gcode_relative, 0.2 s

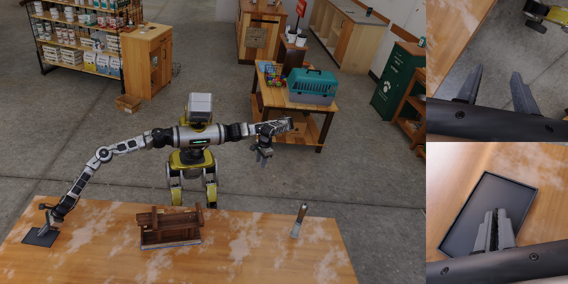R 344 -831 19, 21 -68 -70, -96 -29 0, 6. L 298 300 301, 0 0 -100, -98 -17 0, 41. Base. Camera 1472 -316 1346, -78 23 -58, 22 97 8

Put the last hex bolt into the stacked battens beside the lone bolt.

T1 G91 G1 X-1.3 Y3.6 Z10.5 A0.0 B0.0 C0.0 S0.1
